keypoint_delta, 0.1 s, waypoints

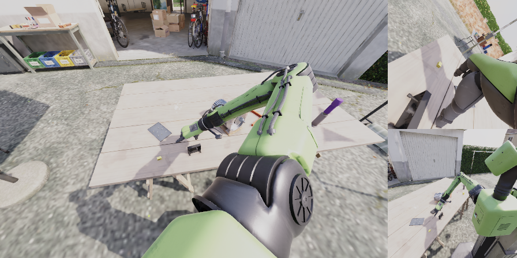R -39 579 410, -23 95 23, -94 -16 -30, 66, tips 15 -9 124, 15 101 125, 6 43 74, -10 40 66. Base. Head -48 50. Camera 688, 0 77 64, 100 0 0

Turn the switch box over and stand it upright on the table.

R500511486503488527510498531i500501500m500500500r500500500 E504502
